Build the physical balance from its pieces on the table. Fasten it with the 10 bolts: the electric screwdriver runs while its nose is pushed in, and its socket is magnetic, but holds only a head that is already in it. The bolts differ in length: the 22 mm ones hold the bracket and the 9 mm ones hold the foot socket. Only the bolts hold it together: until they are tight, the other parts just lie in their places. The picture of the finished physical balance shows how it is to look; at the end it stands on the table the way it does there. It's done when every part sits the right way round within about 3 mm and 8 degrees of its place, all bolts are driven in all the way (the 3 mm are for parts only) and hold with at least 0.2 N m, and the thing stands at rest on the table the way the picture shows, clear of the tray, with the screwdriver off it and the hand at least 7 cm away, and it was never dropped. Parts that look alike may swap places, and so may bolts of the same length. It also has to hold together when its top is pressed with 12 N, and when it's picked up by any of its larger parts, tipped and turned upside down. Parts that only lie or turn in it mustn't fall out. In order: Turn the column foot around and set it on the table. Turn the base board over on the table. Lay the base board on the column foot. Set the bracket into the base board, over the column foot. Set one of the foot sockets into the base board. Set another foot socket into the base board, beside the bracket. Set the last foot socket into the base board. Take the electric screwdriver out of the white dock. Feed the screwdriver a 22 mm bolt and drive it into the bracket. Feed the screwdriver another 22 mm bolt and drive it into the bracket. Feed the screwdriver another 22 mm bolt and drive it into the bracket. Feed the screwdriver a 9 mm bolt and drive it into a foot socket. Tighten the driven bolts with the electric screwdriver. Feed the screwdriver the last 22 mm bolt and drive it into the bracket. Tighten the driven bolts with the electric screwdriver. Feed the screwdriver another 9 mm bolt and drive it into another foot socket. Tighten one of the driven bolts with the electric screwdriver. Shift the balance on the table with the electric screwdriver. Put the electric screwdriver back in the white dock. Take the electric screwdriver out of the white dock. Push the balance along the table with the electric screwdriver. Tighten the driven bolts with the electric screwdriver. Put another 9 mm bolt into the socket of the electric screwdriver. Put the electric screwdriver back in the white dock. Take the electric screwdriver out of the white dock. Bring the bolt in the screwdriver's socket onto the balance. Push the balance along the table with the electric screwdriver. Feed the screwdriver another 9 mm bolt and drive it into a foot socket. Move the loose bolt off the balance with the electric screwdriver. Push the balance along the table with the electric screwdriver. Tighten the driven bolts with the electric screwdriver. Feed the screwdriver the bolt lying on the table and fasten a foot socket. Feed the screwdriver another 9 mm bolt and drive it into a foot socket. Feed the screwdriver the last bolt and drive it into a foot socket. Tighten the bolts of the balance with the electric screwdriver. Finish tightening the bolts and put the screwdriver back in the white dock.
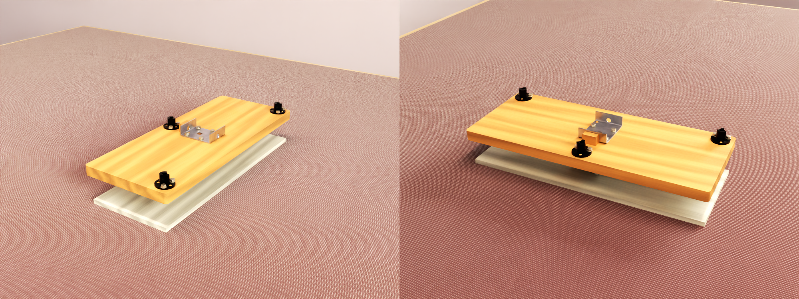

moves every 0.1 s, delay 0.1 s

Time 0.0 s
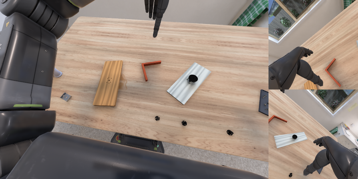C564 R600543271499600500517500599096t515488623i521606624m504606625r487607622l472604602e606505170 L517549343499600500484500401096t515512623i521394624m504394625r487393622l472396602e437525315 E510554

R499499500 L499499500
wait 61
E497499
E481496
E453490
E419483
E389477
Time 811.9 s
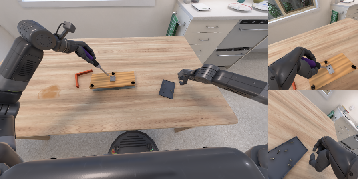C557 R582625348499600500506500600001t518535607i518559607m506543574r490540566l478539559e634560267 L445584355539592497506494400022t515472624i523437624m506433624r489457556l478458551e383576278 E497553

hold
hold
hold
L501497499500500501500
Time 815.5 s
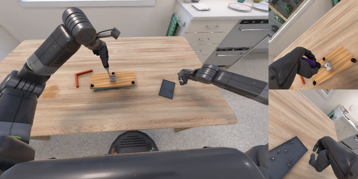C557 R582625348499600500506500600001t518535607i518559607m506543574r490540566l478539559e634560267 L463584352499600493508493401022t515473624i523437624m507433624r489457556l478458551e402569299 E497553

hold
hold
hold
hold
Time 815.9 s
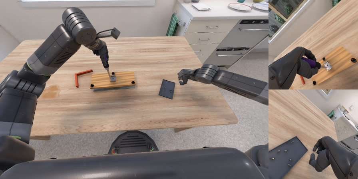C557 R582625348499600500506500600001t518535607i518559607m506543574r490540566l478539559e634560267 L463584352499600493508493401022t515473624i523437624m507433624r489457556l478458551e402569299 E497553

hold
hold
hold
hold
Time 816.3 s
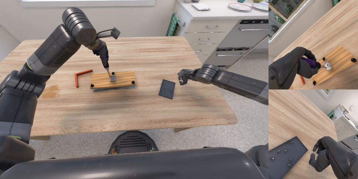C557 R582625348499600500506500600001t518535607i518559607m506543574r490540566l478539559e634560267 L463584352499600493508493401022t515473624i523437624m507433624r489457556l478458551e402569299 E497553

hold
hold
hold
hold
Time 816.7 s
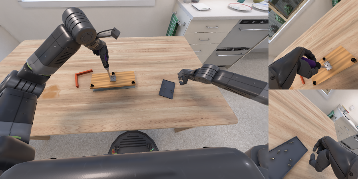C557 R582625348499600500506500600001t518535607i518559607m506543574r490540566l478539559e634560267 L463584352499600493508493401022t515473624i523437624m507433624r489457556l478458551e402569299 E497553

hold
hold
hold
hold
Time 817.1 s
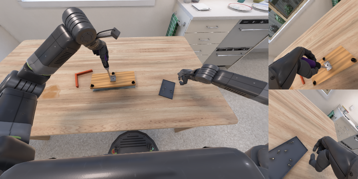C557 R582625348499600500506500600001t518535607i518559607m506543574r490540566l478539559e634560267 L463584352499600493508493401022t515473624i523437624m507433624r489457556l478458551e402569299 E497553

hold
L499500499
L499503498
L499505498
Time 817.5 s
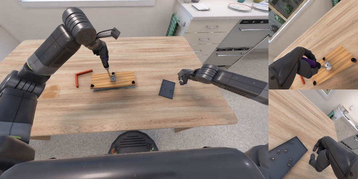C557 R582625348499600500506500600001t518535607i518559607m506543574r490540566l478539559e634560267 L463584352499600493508493401022t515473624i523437624m507433624r489457556l478458551e402569298 E497553

L499505498
L499504498t501479493i498509497
L499503498
L499501498
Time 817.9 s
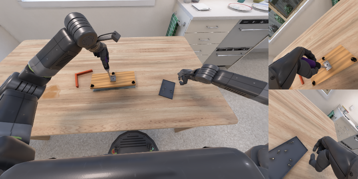C557 R582625348499600500506500600001t518535607i518559607m506543574r490540566l478539559e634560267 L463587352499600493508493401022t515473624i523437624m507433624r489457556l478458551e402570298 E497553

L499500498
hold
hold
Lt500480494
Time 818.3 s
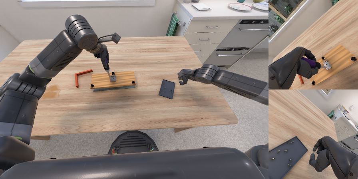C557 R582625348499600500506500600001t518535607i518559607m506543574r490540566l478539559e634560267 L463588352499600493508493401022t515472624i522437624m507433624r489457556l478458551e401571297 E497553

hold
hold
L499501499t501473491i499512496m499513495
L499506499t501472490
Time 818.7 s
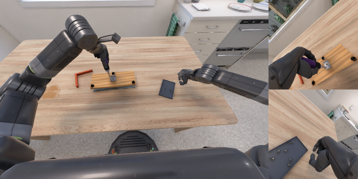C557 R582625348499600500506500600001t518535607i518559607m506543574r490540566l478539559e634560267 L463588352499600493508493401022t515473624i522437624m507433624r489457556l478458551e401571297 E497553

L499511499t501472489i499513495
L499513499m500513494e497504497
L499512499
hold
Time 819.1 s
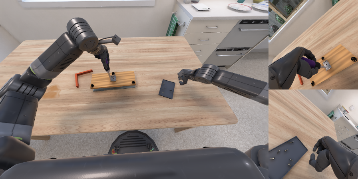C557 R582626348499600500506500600001t518535607i518559607m506543574r490540566l478539559e634560267 L463589352500600494508494401021t515472624i523438624m507434623r489457556l478458551e401571297 E497553

Lt503469488i499509497m499512496
hold
hold
hold
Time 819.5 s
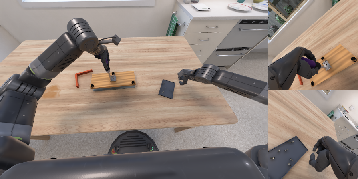C557 R582625349499600500506500600001t518535607i518559607m506543574r490540566l478539559e633560267 L463589352499600494508494401021t516473624i523438623m507434623r489457556l478458551e400571298 E497553

L499510499
Lm499512496
Lt494473490
Lt487479492i498514496m499517494
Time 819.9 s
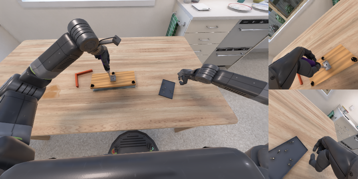C557 R582625349499600500506500600001t518535607i518559607m506543574r490540566l478539559e633560267 L463590353500600494509494401011t528463621i523439623m506435624r489457556l478458551e401571297 E497553

L498510498
L497511498t486478491m500517493
Lt486478490m501517493
Lt493476489i498511496m501514494
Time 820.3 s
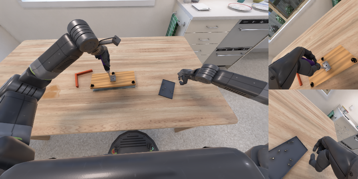C557 R582625348499600500506500600001t518535607i518559607m506543574r490540566l478539559e633560267 L463590353500600495508495400010t527463622i523441624m504436624r489457556l478458551e400572297 E497553

hold
hold
hold
hold
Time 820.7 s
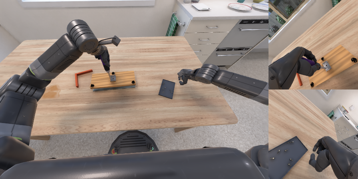C557 R582625349499600500506500600001t518535607i518559607m506543574r490540566l478539559e633560267 L463590353500600495508495400009t528463622i523441624m505436624r489457556l478458551e400572297 E497553

hold
Lt492477490i498510496m500514495e508517500
L498507498t491479491m500513495
L498503498t491480492i499509497
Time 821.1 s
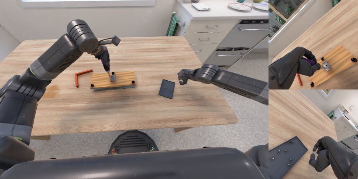C557 R582625349499600500506500600001t518535607i518559607m506543574r490540566l478539559e633560267 L463590353500600495508495400009t528463622i523441624m505436624r489457556l478458551e401573297 E497553

L498500498t491481492i499509497m500512495
L498498498t491482493i499508497m500512496
hold
hold
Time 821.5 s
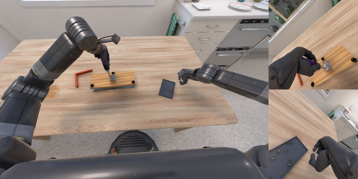C557 R582625348499600500506500600001t518535607i518559607m506543574r490540566l478539559e634560266 L463588352500600494508494400010t528463622i524440624m505436624r489457556l478458551e402574297 E497553

Lt491483493
hold
hold
Lt491483494i498507498
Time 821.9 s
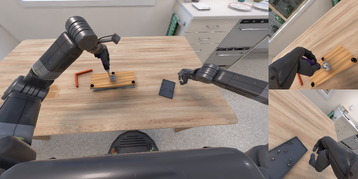C557 R582625348499600500506500600001t518535607i518559607m506543574r490540566l478539559e634560266 L463588352500600494508494400010t528463622i524440624m505435625r489457556l478458551e402574297 E497553

hold
hold
Li499508497
hold
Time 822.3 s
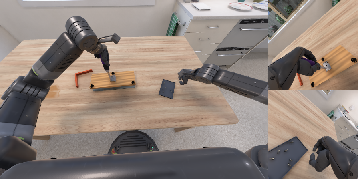C557 R582625348499600500506500600001t518535607i518559607m506543574r490540566l478539559e634560266 L463588352500600494508494400010t528463622i523440624m505435625r489457556l478458551e402574297 E497553

hold
hold
hold
hold
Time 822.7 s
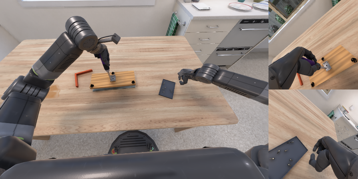C557 R582625348499600500506500600001t518535607i518559607m506543574r490540566l478539559e634560266 L463588352500600494508494401010t528463622i524440624m505435625r489457556l478458551e402574297 E497553

hold
hold
L498502498t495488495i499505498m500509496
Lt498496499i500502500m500503499
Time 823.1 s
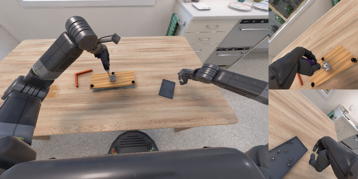C557 R582625348499600500506500600001t518535607i518559607m506543574r490540566l478539559e634560267 L463588352500600494508494401010t528463622i524441624m505435625r489457556l478458551e402574297 E497553

L498501497t500501500i500499500m500499500
L499500497499501503500t499501500i500499500m500499500
L500499498498501504500t499502500i500498500m500498500e501490504
L501499499t498502500i500498500m500498500
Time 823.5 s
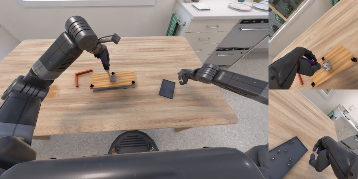C557 R582625348499600500506500600001t518535607i518559607m506543574r490540566l478539559e634560267 L463588352498600494507494400013t530465622i524438624m505433625r489457557l478458551e403573298 E497553

L499499500t496508501i499494500m500495500r500501501l500501501e497489502
L499500499t491511502i499493500r500502504l500500503
L499501499t486512502i499493501m501498500l500501503
L500502498t487510502i500497501r501502509l501502506
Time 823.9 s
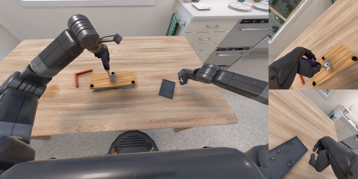C558 R582625348499600500506500600001t518535607i518559607m506543574r490540566l478539559e634560266 L463588352496600492508493401026t526472623i524432624m505429625r489458558l478459552e402570298 E497553

L500503499t488506500r501501509
Lt491503500r501500509l500500503
Lr501500506l500500502
Lt498499500
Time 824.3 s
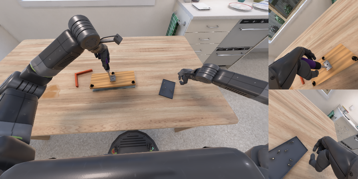C557 R582625348499600500506500600001t518535607i518559607m506543574r490540566l478539559e634560267 L463588352496600492508493401038t511482624i524429625m506429625r490460567l478461558e402570298 E497553

Lt500497500
Lt502496500
Lt503496500
L500501498t503497500r500500501
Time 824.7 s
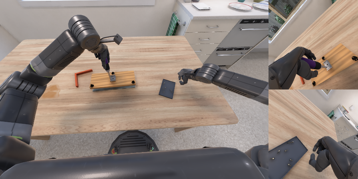C557 R582625348499600500506500600001t518535607i518559607m506543574r490540566l478539559e634560267 L463588352496600492508493401036t510481624i524429625m506429625r490460569l478461559e402570298 E497553

Lt503497500
Lr499500500
Lt502498500r500500499
Lr500500498
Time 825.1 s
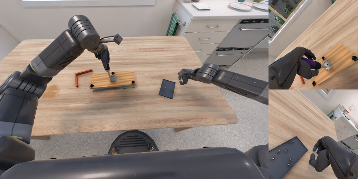C557 R582625348499600500506500600001t518535607i518559607m506543574r490540566l478539559e634560267 L463588352496600492508493401033t514478625i524429625m506429625r490460569l478461559e402570298 E497553

L499501498i500505500m500504500r500500497
hold
Li500505500m500504500
L500501498i500505500m500504500
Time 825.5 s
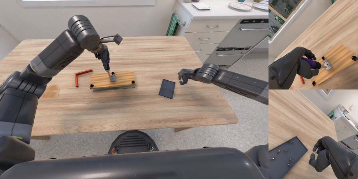C557 R582625348499600500506500600001t518535607i518559607m506543574r490540566l478539559e634560267 L463588352496600492508493401029t515477625i524433626m506432625r490460567l478461559e402570298 E497553

Li500505500m500499500
Lt500497500i500502500m500501500
Lt501487497i499505498m500506498r500500498l501500499
L499501498t502478494i498510496m500510496r500500497l501500497
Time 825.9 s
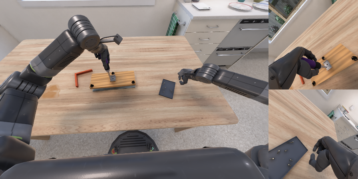C558 R582625348499600500506500600001t518535607i518559607m506543574r490540566l478539559e634560266 L463588352496600492508493401027t515477625i524436626m506432625r490460567l478461559e402570298 E497553

Lt502475492i498513495m499512495
Lr500500497l501500497
Lr500500497
Ll501499498e511520500
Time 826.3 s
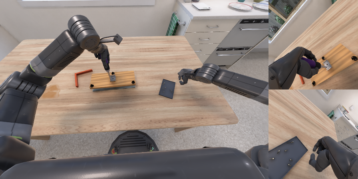C557 R582625348499600500506500600001t518535607i518559607m506543574r490540566l478539559e634560266 L463588352496600492508493401022t516473624i524437625m506434625r490460565l479461556e402570298 E497553

Lr500500497l500500498
L497501498500500498500t501477492l500500498
L493500498501500496500r500500497l500500498e489499493
L488501497501500493500l500499498e480496487
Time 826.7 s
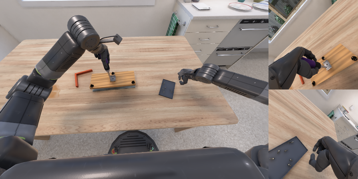C557 R582625348499600500506500600001t518535607i518559607m506543574r490540566l478539559e634560266 L463588352497600492507493401022t516473624i524437625m506434625r490460563l479461554e404575298 E497553

L484500497501500491500t500477493r500500497
L483501497501500489500l500499498
L483501497501500489500r500500497
L483502497501500489500l500499499
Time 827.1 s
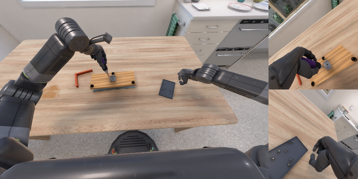C557 R582625348499600500506500600001t518535607i518559607m506543574r490540566l478539559e634560267 L459588351509599494507494400022t516473624i524438625m506435625r490460562l478460552e396575292 E497553

L483503497501500489500r500499497
L483504497501500489500
L484504497501500490500t499477492
L485505497501501490500r501499497e488510479
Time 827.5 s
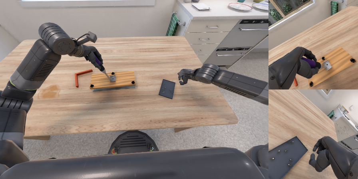C557 R582625348499600500506500600001t518535607i518559607m506543574r490540566l478539559e634560267 L453589351524597496506494400022t516473624i524438625m505435625r489459560l478459551e389578283 E497553

L486505498501501491500
L489501499500500493500
L493497499
L496491499500500499500
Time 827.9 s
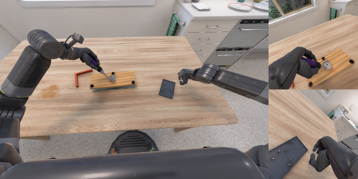C557 R582625348499600500506500600001t518535607i518559607m506543574r490540566l478539559e634560267 L448590350536593497505495400022t516473624i524437625m505434625r490459560l478459551e384581276 E497553

L498485499
L498482499
L499483499
L499488499
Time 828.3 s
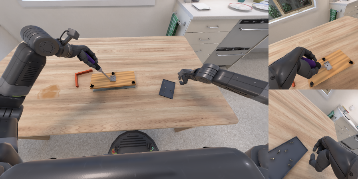C557 R582625348499600500506500600001t518535607i518559607m506543574r490540566l478539559e634560266 L447586350537593497505495400022t516473624i524438625m505434625r490459559l478459551e384580276 E497553

Lt499477492
hold
hold
Lm501511496
